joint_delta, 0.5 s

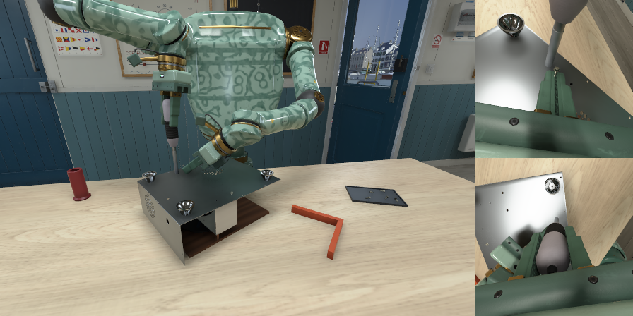R joints 113 48 -112 128 -125 99 -77, 391 -215 255, 11 -14 -98, -80 -60 0, 31. L joints 54 -1 -68 66 111 -74 132, 393 -179 121, -33 -73 -60, -91 41 0, 2. Torso joints 354. Base. Camera 981 -120 364, -93 13 -35, 14 99 -1

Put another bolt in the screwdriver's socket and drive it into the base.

R504510527507503522488490 L497497490490480505501498 T498
